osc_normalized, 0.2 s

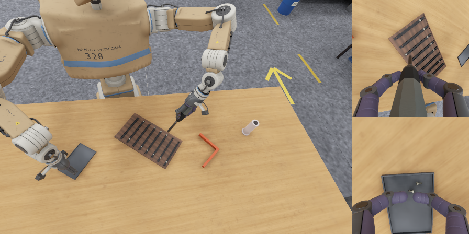R 480 -295 780, 0 -1 -100, -79 -61 0, 8, tips 0 -13 130, 0 12 130. L 453 237 935, 5 -42 -90, 12 -90 43, 23, tips 0 19 145, 0 -21 146. Base. Camera 794 -9 1637, -42 27 -86, 35 93 12

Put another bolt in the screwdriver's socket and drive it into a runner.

[-0.003, -0.001, 0.000, -0.001, 0.002, -0.055, 0.91, 0.000, 0.007, -0.001, 0.000, -0.006, 0.001, 0.000, 0.000, 0.000, 0.000, 0.000, 0.000, 0.87, 0.000, 0.000, 0.000, 0.000, 0.000, 0.000, 0.000, 0.000, 0.000]
